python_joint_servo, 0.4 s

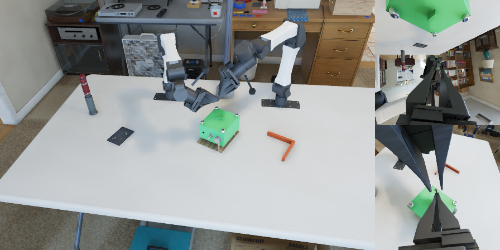R joints 21 15 90 57 36 94, 365 -11 223, -11 82 -56, 92 30 26, 1. L joints 40 -8 103 29 71 -30, 355 8 238, 40 -75 -53, 92 31 25, 20. Camera 1448 96 979, -75 -17 -64, -18 98 -5
right.servo_j([0.360, 0.265, 1.567, 0.994, 0.635, 1.635])
right.gripper.move(0.001)
left.servo_j([0.697, -0.135, 1.792, 0.505, 1.243, -0.515])
left.gripper.move(0.020)

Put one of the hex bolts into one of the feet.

right.servo_j([0.361, 0.265, 1.572, 0.994, 0.635, 1.635])
right.gripper.move(0.000)
left.servo_j([0.698, -0.135, 1.793, 0.504, 1.244, -0.514])
